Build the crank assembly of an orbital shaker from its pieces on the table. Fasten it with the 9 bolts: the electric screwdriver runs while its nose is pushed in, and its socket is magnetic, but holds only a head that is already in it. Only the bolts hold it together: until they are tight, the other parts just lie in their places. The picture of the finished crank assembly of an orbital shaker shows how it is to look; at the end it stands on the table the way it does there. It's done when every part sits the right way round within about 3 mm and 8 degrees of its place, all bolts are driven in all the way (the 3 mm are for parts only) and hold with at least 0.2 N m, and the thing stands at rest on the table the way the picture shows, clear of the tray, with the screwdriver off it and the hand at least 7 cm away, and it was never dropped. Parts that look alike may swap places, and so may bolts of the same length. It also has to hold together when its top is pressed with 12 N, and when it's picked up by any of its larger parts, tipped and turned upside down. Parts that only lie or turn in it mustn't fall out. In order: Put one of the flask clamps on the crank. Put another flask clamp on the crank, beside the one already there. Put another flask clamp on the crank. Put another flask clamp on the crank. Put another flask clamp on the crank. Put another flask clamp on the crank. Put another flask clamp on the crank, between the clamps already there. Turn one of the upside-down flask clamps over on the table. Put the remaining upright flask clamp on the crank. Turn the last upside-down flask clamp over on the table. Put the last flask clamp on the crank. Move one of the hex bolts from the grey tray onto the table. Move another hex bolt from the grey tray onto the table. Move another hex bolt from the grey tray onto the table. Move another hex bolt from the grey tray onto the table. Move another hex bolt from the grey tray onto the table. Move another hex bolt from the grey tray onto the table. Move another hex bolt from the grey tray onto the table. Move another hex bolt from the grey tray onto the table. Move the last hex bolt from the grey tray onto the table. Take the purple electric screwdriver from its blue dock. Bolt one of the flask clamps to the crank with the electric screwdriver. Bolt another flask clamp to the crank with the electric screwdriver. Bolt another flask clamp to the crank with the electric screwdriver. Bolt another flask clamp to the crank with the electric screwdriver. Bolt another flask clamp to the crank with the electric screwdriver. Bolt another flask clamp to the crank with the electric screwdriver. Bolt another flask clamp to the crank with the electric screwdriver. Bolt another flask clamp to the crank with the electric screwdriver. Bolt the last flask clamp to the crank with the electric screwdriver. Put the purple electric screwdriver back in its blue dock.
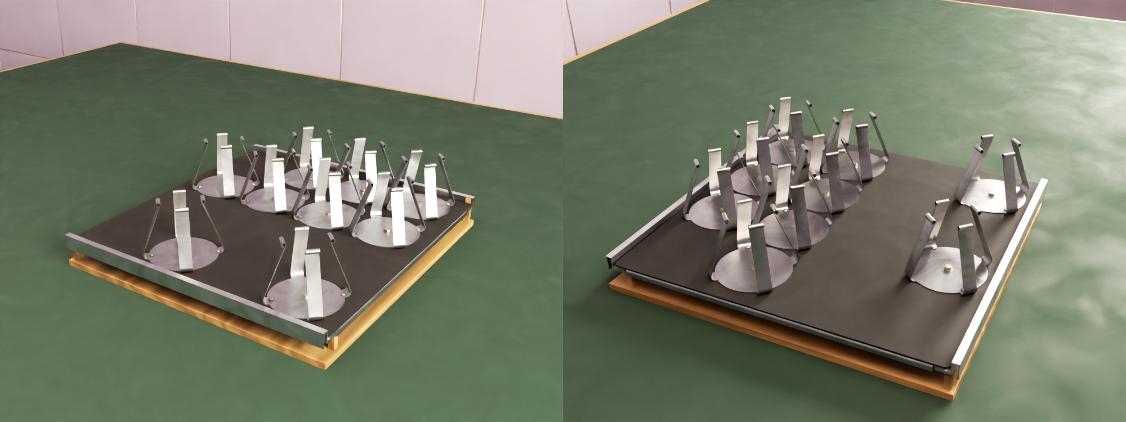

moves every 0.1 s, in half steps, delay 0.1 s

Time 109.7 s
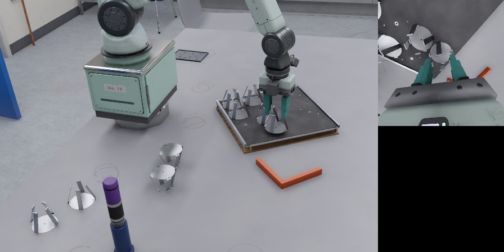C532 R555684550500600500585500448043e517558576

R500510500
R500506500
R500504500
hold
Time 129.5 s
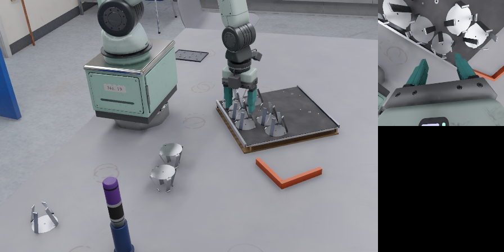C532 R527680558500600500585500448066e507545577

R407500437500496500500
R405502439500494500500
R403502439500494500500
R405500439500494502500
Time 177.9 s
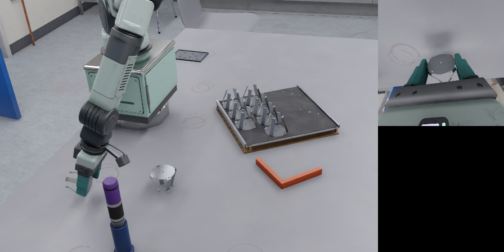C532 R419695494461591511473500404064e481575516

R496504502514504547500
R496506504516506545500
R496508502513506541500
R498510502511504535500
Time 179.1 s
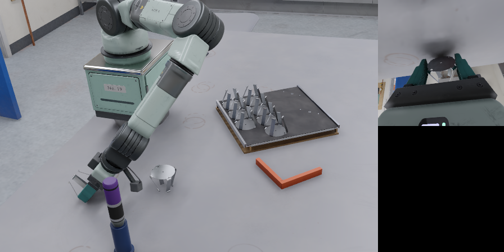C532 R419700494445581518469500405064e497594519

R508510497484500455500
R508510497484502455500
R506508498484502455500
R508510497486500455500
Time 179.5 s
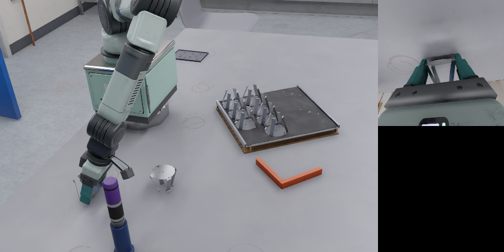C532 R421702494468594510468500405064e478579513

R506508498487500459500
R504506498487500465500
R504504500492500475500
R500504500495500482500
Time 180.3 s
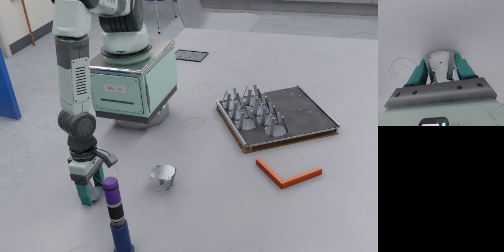C532 R422704494500600500468500405064e433566512

hold
R500502500500500500522
hold
hold
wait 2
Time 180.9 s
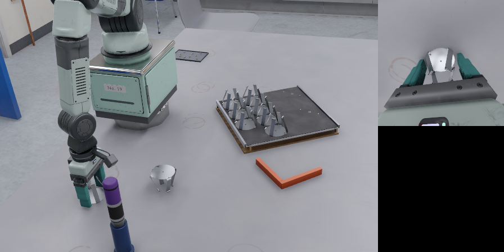C532 R422704494500600500469500405086e433566512

hold
R500498500
R500486500
R498468500500498500496
R498460500500484500500
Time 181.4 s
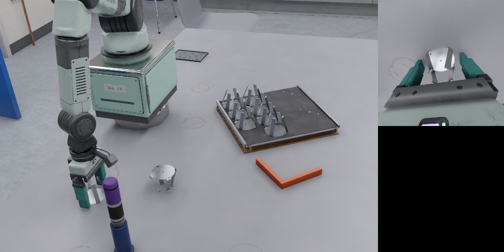C532 R422702494500600500469500405086e434564513

R498464500500466500500
R500470500500444500500
R502474500500430500500
R502476500500426500500e485480515
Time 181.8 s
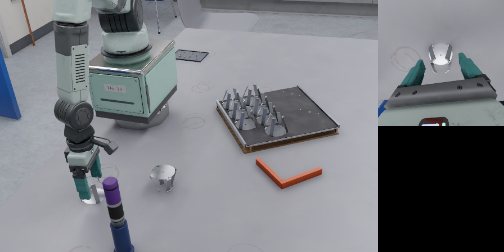C532 R422695494500600500497500400082e434558517

R500480500500430500500
R500486500500444500500
R502492500502464500500
R502496500502482500500
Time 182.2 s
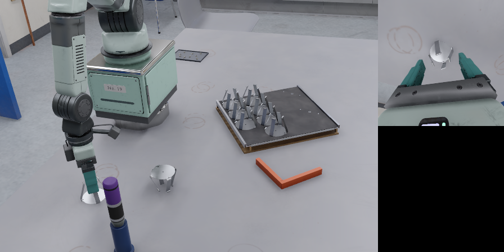C532 R422691494500600500537499407082e432556519

hold
hold
hold
hold
hold
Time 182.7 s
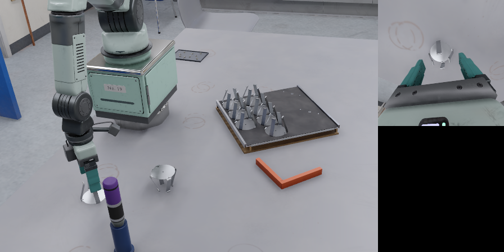C532 R422691494500600500545500410082e432555519

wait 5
R500500500500500500478
R500502500
R498508502500498500460
R498510502500498500460
R500506502500500500460
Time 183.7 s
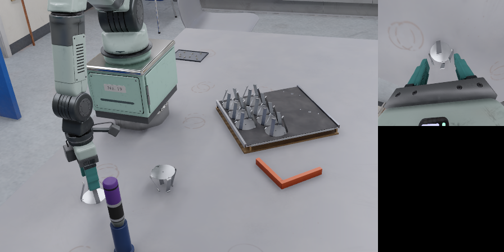C532 R422692494500600500545500411047e431556518

R500502500500500500460
R500502500500500500490
R500492500500500500490
R500476500500500500490
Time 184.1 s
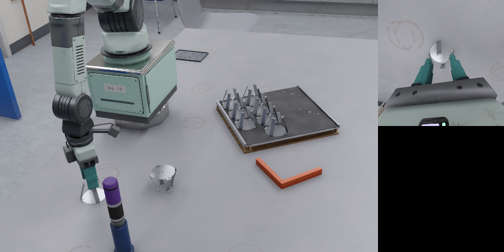C532 R422692494500600500545500411042e431556518

R500464500
R500464500
R500476500
R500488500
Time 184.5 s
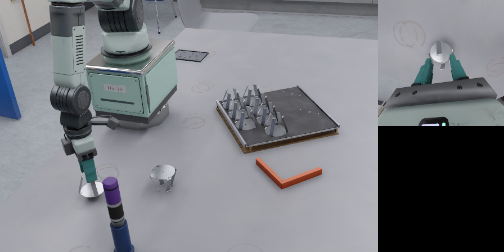C532 R422685494500600500545500411042e433551522

hold
R500500500
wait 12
R502488500
R502472500500498500500
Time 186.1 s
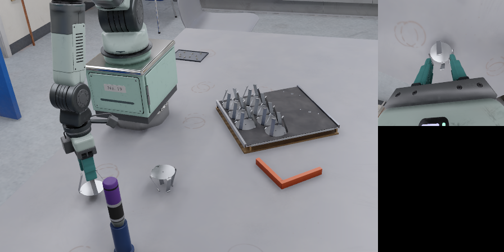C532 R422685494500600500545500411042e433551522

R514452503500490500500
R531436510500476500500
R558440520500456500500
R578458528500436500500
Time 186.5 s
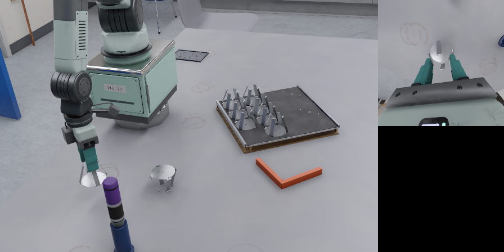C532 R426674495500600500555500417042e438541531

R593478535500424500500
R599490536500420500500
R601496536500418500500
R597500537500420500500
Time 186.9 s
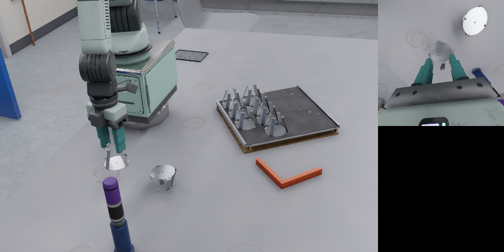C532 R445670502500600500590500457042e447537536

R597498539500420500500e535492513
R596496543502422500500
R598492545502420500500
R598492547500418498500
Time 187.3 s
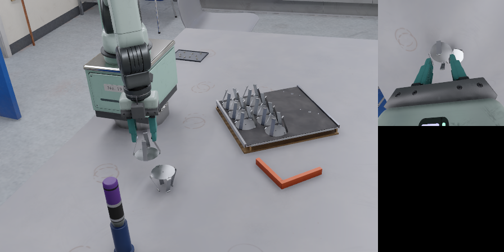C532 R465669511500600500599500512042e455535540

R598492549500418498500
R594494551500420500500
R592496551500420500500
R592498551502420500500
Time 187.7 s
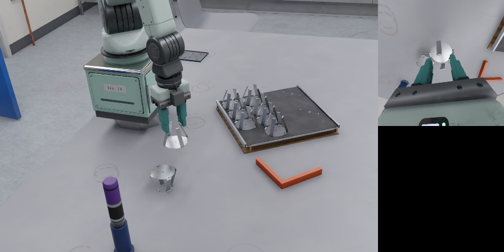C532 R482668519500600500581500559042e462534543

R588498553502420500500
R589496557500420500500
R587494557500420500500
R591494559500418498500
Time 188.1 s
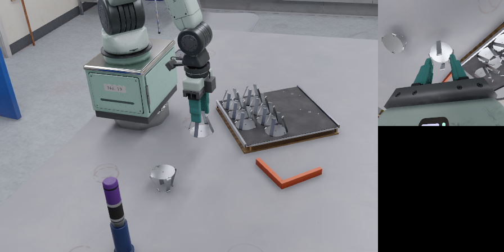C532 R502667532500600500530500595042e473535547

R589494561500420498500
R587494561500420500500
R587494561500420500500
R583496560502422500500
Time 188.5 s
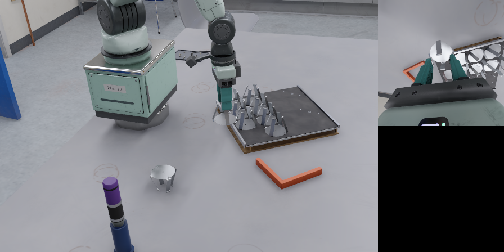C532 R520666544500600500472500596042e481537549

R583496564502420500500
R581494566500420500500
R580492570500418498500e542530497
R576494574500420498500
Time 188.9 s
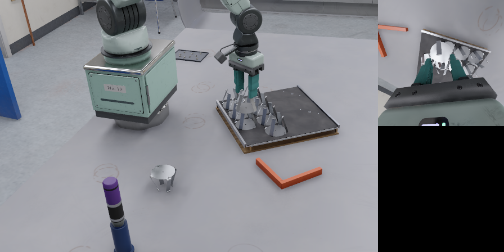C532 R535665556500600500430500571042e487541549

R574494575500420498500
R572494575500420500500
R570494575500420500500
R568496581500418500500
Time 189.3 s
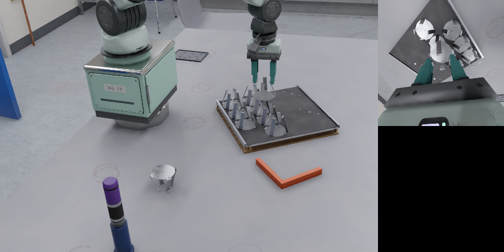C532 R550664571500600500402500522042e496548549

R566496581500420500500
R565494585500418500500
R565494583502420498500e554552520
R565496585502420498500
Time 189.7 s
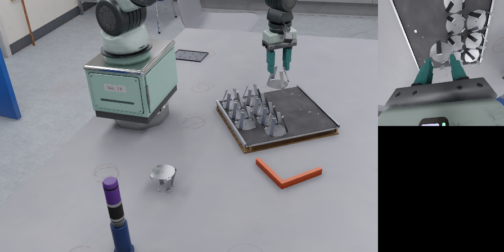C532 R565663590499600500409500458042e510559554

R560510578500426500500
R551526568500436500500
R538540547500456498500
R524550530500470498500
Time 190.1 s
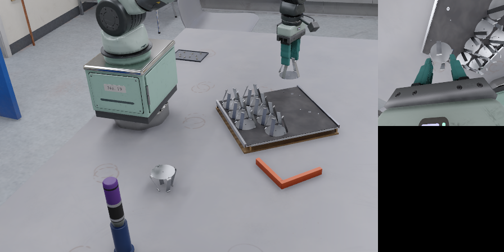C532 R576665604499600500436500423042e519568559

R513556515500484498500
R507560508
R502554502500498500500
R500544502
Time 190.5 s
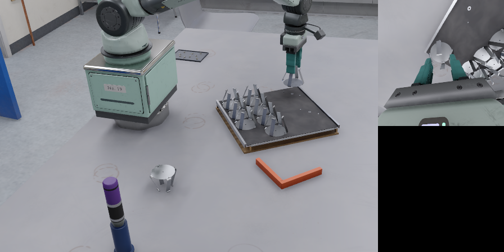C532 R579676608500600500448500415042e524577563

R500528500e506522498
hold
hold
hold
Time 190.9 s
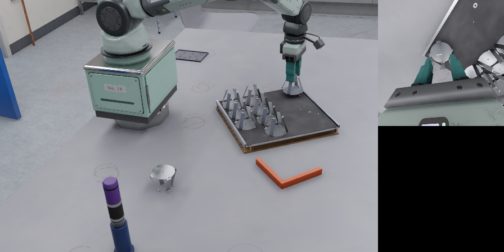C532 R579682609500600500448500414042e526581563

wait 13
R500504500
R500512500
R500514500
R498512500
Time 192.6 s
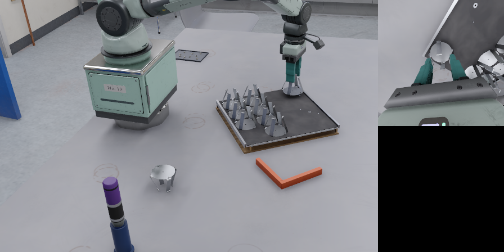C532 R579683608500600500448500414042e526582563

R498508500
R500508500
R500506500
hold
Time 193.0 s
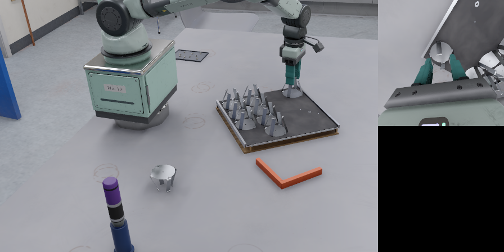C532 R579685608500600500448500414042e526583563

hold
hold
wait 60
R500502500500500500515
R500502500500500500511
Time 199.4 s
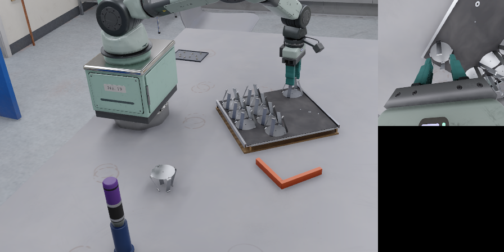C532 R579685608500600500448500414042e526583563

hold
hold
R500494500
R500476500
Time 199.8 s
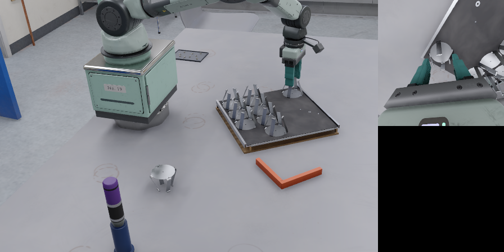C532 R579685608500600500448500414053e526583563

R500460500
R500450498500502500500
R493454490498506498528
R482468475496516494500
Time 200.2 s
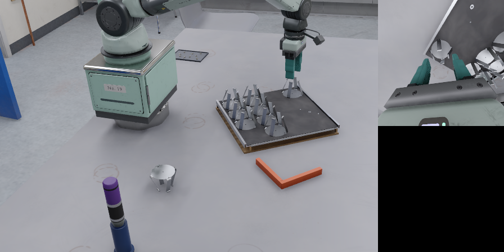C532 R579677608500600500447500415053e525579563

R471482458493526490500
R461494441489538489500
R455500435487544487500e467446492
R451506432485546487500
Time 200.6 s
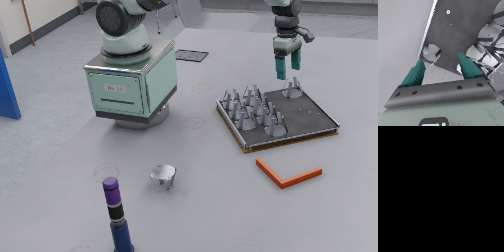C532 R571674597508599492428500430081e518566560

R448508428485546487500
R451506432483546489500
R450506430481546491500
R451504432481546493500
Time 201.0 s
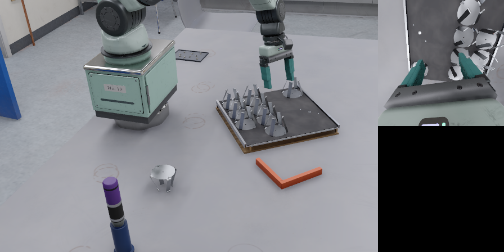C532 R562675584511597479411500454081e513558562

R448504428481548493500e491484511
R448504430480546496500
R446504428480546498500
R444504430478546500500
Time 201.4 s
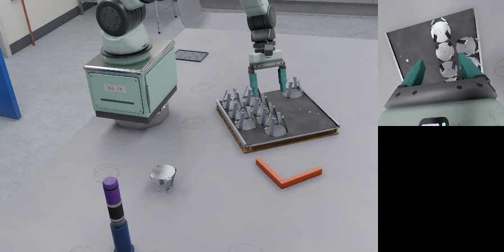C532 R552676570506593464401500485081e511554565

R443506434480546502500
R443506436480548502500
R445504436480546504500e505514488
R445504434478546506500
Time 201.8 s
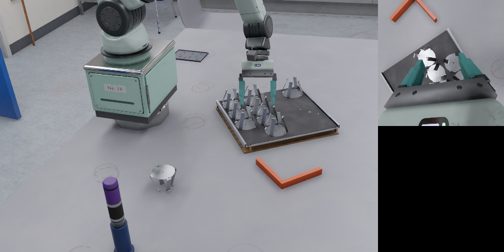C532 R539677554489586450403500522081e512555564

R442502430481546508500
R441502434481546510500
R439502439483546511500
R439502441483546511500
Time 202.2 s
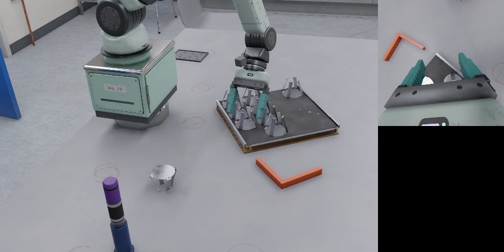C532 R529678542470579446413500549081e513558562

R437502439483546513500
R441502440485546513500e499532458
R441502442487546515500
R441502442487546517500
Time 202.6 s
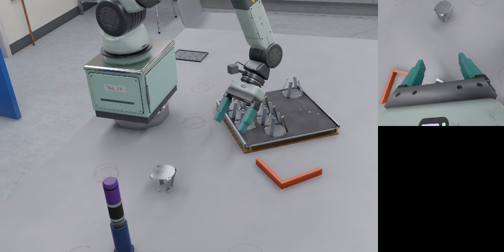C532 R516678530446569452434500575081e514563555

R441502440489546517500
R443502440489546517500
R443502442491546519500
R444502444494546521500
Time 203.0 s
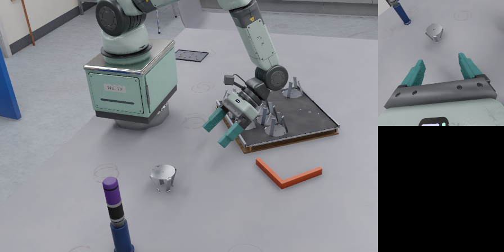C532 R503679516422556472466500594081e512574543

R444502444496546520500
R444504446498546520500
R446506448498546520500e469564440
R446506446500546520500
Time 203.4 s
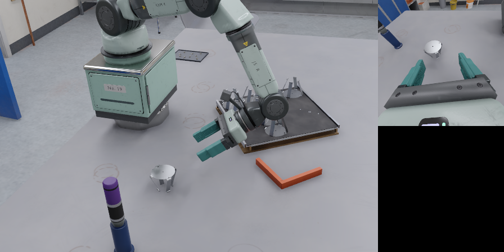C532 R493679506411545495494499600081e509582534

R450510448501544518500
R456518451503538518500
R465526463503530514500
R480532477501518508500
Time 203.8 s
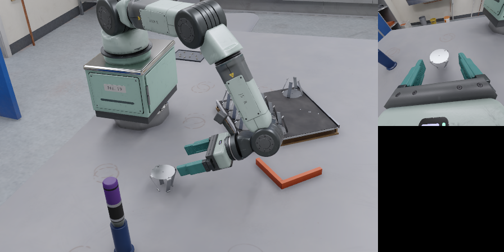C532 R484682496408533522524499597081e502598523

R493528490500508504500
hold
hold
R500500500
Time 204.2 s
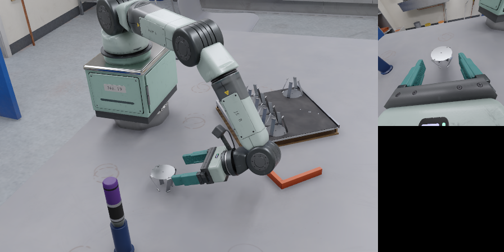C532 R482686494409531528530500595081e500609520

hold
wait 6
R500500500500500500497
R492502503
R479506508
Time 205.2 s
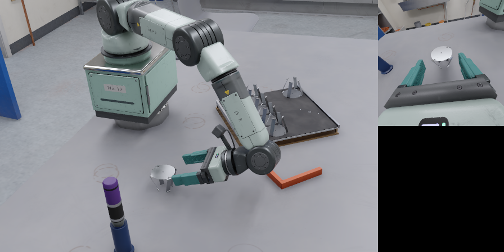C532 R482687494409531528529500596078e500608520

R469510510
R467510511500502500500
R467510511
R467510511
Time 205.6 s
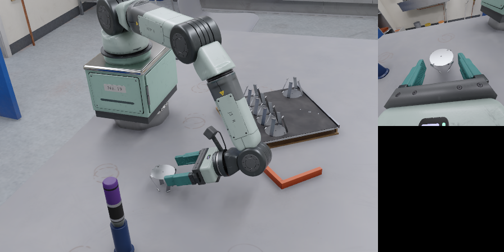C532 R476688496409531529530500595078e499606519

R471508510500500500503
R477506508
R484506505
R492502503500500500497
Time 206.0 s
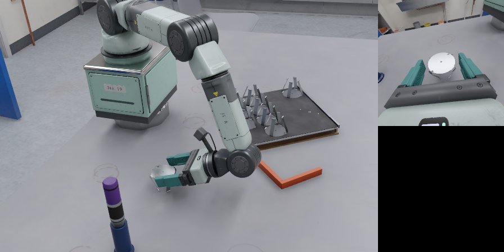C532 R470690498409531529530500595081e497604518

hold
hold
R500500498500500500497
hold
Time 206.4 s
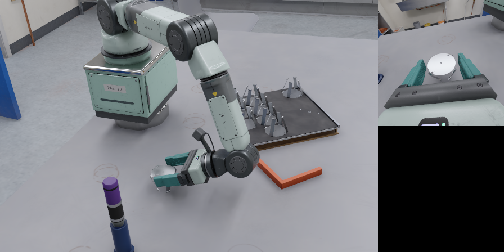C532 R470690498409531529530500595075e497604518

R500500500500500500497
hold
R500500500500500500497
hold
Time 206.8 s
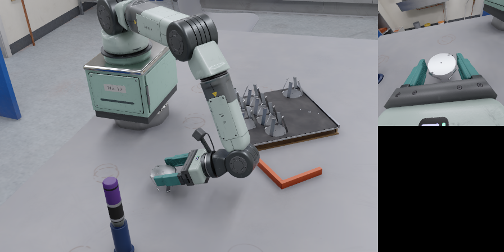C532 R470690498409531529530500595069e497604518

R500500500500500500497
hold
R500500500500500500497
hold
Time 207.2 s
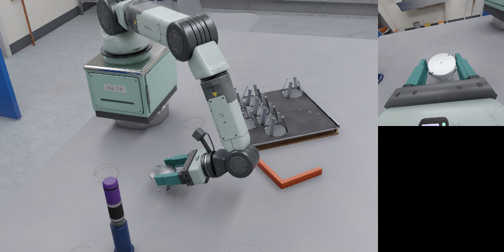C532 R470690498409531529530500595064e497604518

R500500500500500500497
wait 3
R500490500
R500476502
R500466500
R500468500
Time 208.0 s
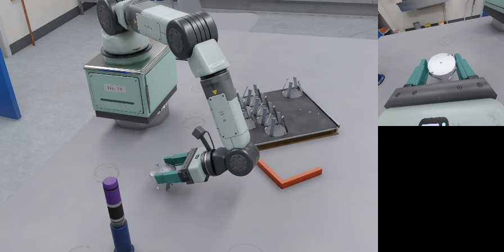C532 R470688498409531529530500595064e497602518

R500478500
R500490500
hold
hold
